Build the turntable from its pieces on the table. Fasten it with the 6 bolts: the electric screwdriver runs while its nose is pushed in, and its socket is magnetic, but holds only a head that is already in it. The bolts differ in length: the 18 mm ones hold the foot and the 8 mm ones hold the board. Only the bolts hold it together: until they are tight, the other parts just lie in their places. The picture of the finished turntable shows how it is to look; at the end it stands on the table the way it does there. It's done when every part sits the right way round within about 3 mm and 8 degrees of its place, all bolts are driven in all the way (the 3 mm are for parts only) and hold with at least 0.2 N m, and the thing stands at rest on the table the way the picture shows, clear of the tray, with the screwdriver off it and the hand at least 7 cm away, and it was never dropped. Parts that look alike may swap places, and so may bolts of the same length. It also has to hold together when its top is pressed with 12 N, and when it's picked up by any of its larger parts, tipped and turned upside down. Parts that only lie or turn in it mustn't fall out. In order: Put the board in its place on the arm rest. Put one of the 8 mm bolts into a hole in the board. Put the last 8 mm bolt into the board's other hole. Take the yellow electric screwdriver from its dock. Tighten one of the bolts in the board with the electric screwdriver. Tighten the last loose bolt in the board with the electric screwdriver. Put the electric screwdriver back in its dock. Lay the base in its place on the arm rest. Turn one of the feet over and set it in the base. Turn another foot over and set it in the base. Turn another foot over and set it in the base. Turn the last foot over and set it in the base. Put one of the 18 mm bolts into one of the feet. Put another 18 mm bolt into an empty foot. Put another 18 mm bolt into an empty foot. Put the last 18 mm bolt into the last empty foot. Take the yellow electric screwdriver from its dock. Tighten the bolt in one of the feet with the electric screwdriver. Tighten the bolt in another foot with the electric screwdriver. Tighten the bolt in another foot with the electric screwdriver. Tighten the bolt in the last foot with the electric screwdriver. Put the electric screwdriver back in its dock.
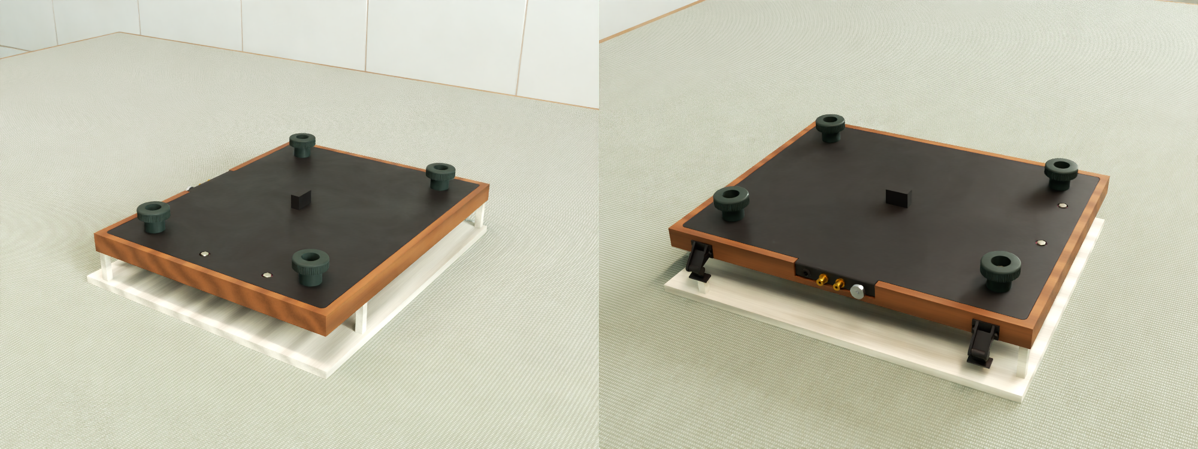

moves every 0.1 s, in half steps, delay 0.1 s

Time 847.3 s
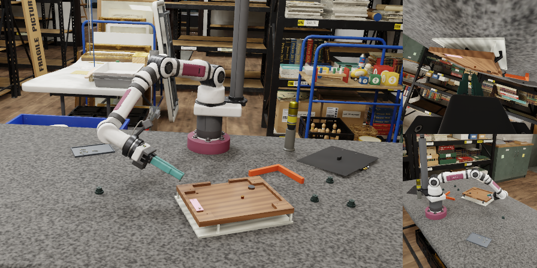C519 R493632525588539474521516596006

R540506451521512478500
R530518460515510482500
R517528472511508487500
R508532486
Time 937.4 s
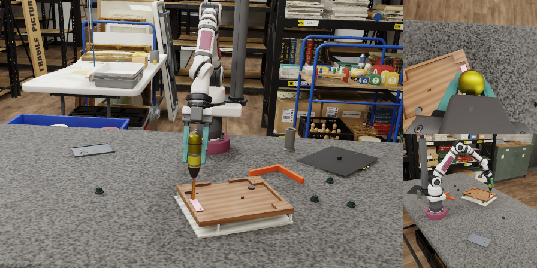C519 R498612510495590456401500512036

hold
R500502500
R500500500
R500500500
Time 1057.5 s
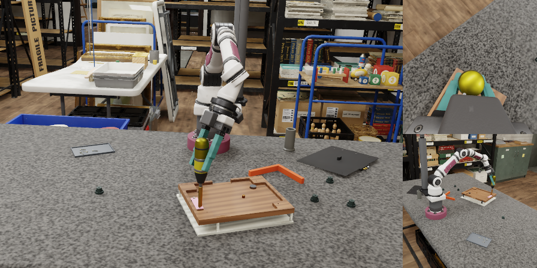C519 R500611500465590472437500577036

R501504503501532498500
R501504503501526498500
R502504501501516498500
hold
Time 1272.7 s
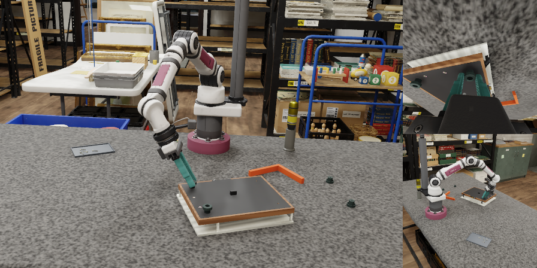C519 R498639533550587498509497600025

hold
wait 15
R500500500500500500514
R500500500500500500513
hold
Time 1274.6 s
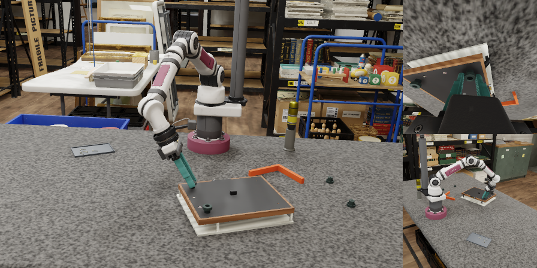C519 R498639533550587498508497600025

hold
hold
R501490498
R503478499
R502474501
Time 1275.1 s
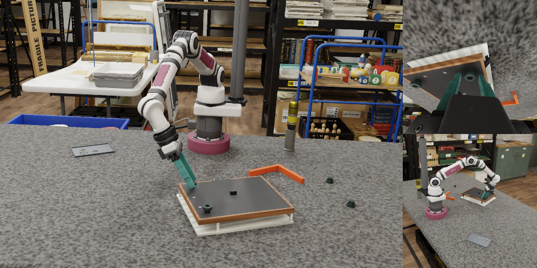C519 R498638533550587498509497600038

R501476503
R499484502
hold
hold
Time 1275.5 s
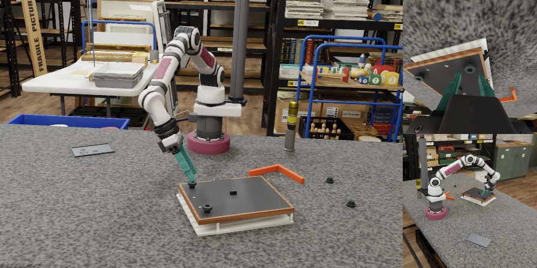C519 R498634533549587498509497600038

hold
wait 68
R504500500
R519498501502494507500
R535496503501488513500
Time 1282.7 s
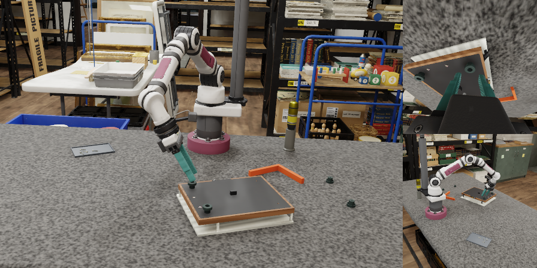C519 R498634533550587498509497600038

R552494503503482520500
R565492503505478526500
R571494505507476526500
R571494504506474524500
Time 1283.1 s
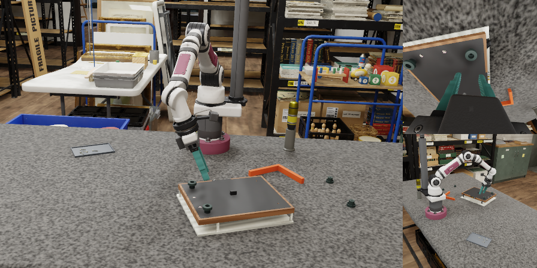C519 R509632534536593506497495600038

R571496504506474524500
R573498504503474525500
R575498505502474524500
R574498507498474523500
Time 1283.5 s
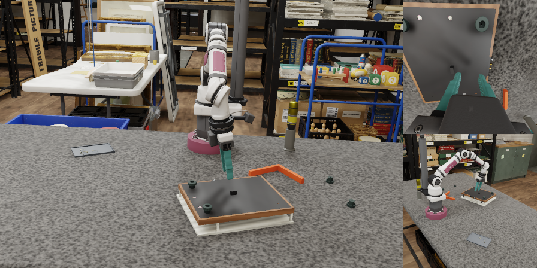C519 R524631534515598514479489597038

R571498505496476522500
R567498504496478522500
R561500504495480519500
R557502502494480517500
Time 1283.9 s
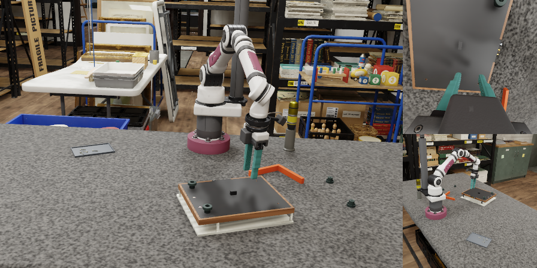C519 R540630535495599513463486592038

R562502500491478518500
R571502499488474519500
R577504501487472518500
R577504501485474518500
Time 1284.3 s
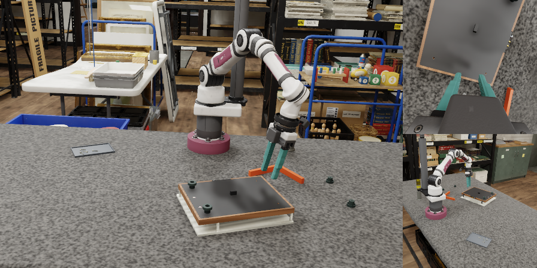C519 R554630535479598504450486585038

R573504500483474517500
R572504502484472515500
R572506502482472513500
R572506502481472512500
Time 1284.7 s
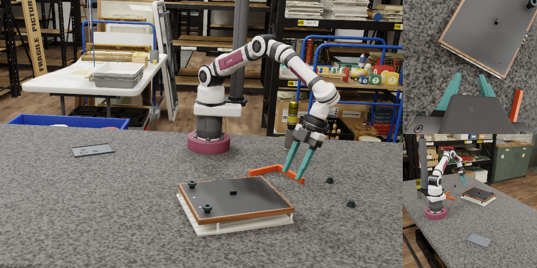C519 R570630535467593487435487575038

R571508504479472511500
R571508504479472509500
R570512503478472507500
R570512501479472505500
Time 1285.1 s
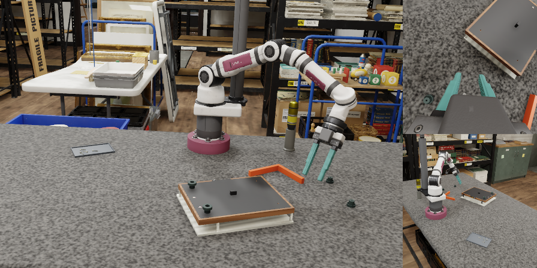C519 R586631535464587466422491562038

R570510501480470503500
R570510501478470502500
R568510500478472502500
R566510501476472502500
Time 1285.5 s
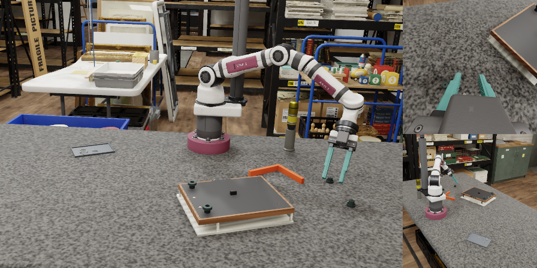C519 R602633536470578445410497544038

R562514500476472502500
R554522499480476503500
R533530493486484503500
R512532490
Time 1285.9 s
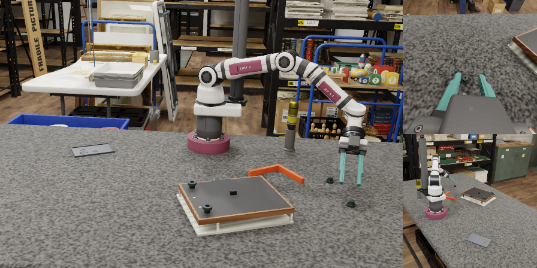C519 R616636536481567429404500526038

R503520493
hold
hold
R498500499
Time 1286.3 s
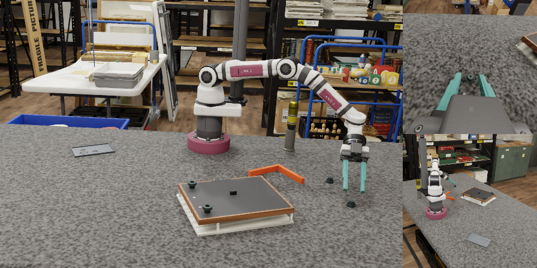C519 R618640535482565426403501524038

hold
hold
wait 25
R499506497
R496520494
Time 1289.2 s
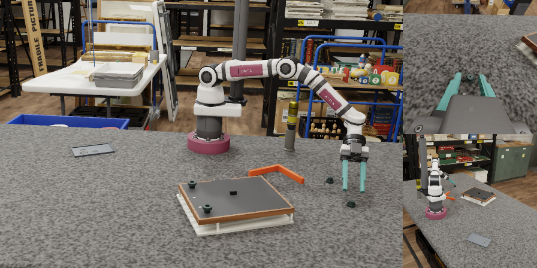C519 R618640535483565426403501524038

R495528492
R495528490
R497522490
R497518492
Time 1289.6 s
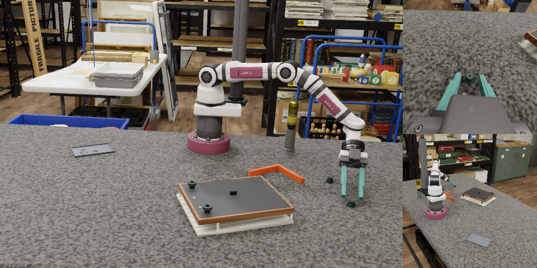C519 R617645533482565426403501524038

R498512493
R498512493
R500510496
hold
